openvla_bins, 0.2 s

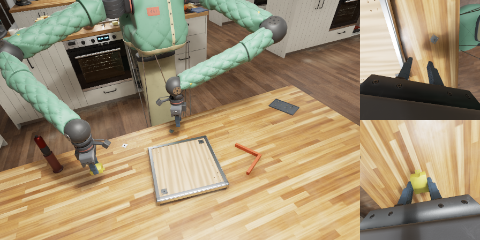R -355 200 923, 7 77 63, 26 60 -76, 36. L -7 8 1123, 7 77 63, 12 -64 76, 38. Base. Camera 821, -7 -77 -63

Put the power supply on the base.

164 123 132 126 101 106 60 105 119 145 129 149 146 89 128 128 128
